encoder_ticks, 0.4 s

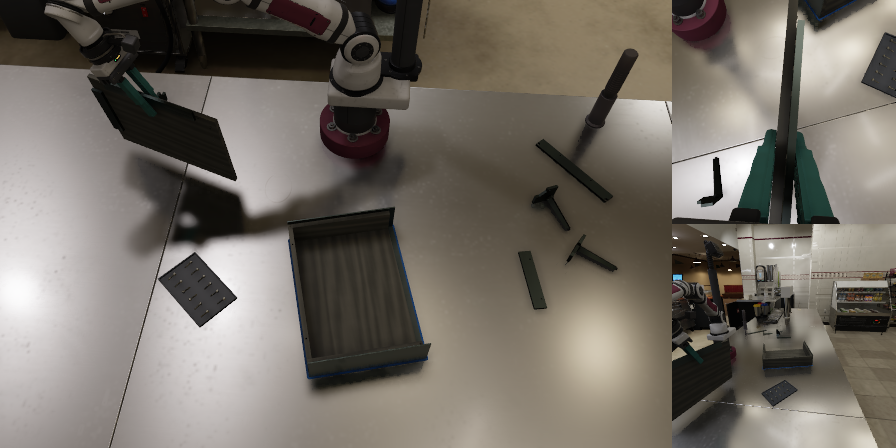R joints 74 49 51 -36 129 -9, 162 -406 226, 6 41 -91, 94 -34 -10, 15. Camera 981 36 1108, -54 -5 -84, -8 100 0
2886,2606,2623,1634,3515,1949,15

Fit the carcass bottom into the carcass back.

2814,2534,2716,1595,3510,1833,0
